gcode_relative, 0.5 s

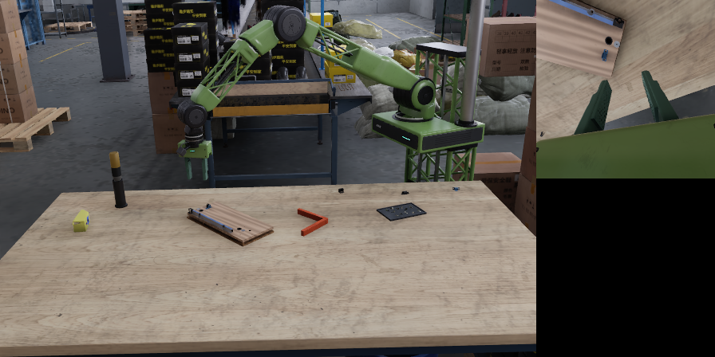R 1037 67 127, 0 0 -100, 81 -58 0, 50. Base. Camera 1462 1892 845, -33 -87 -37, -93 37 -3

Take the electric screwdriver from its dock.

G91 G1 X13.0 Y-22.8 Z37.7 A0.2 B0.1 C19.4 S50.1
